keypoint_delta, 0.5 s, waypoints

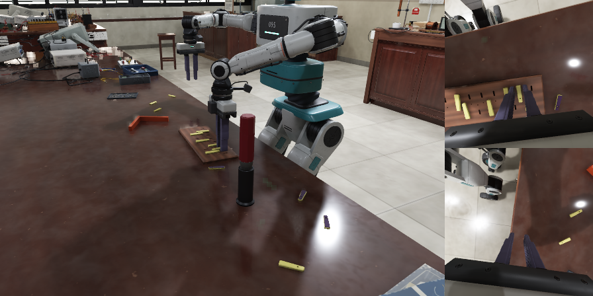R -153 371 1712, 0 100 0, -90 0 -44, 27. L -2 465 1069, 0 100 0, 37 0 -93, 23. Base. Camera 489, 0 40 91, 100 0 0

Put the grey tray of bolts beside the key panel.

R470504510515500487487499493 L504473499
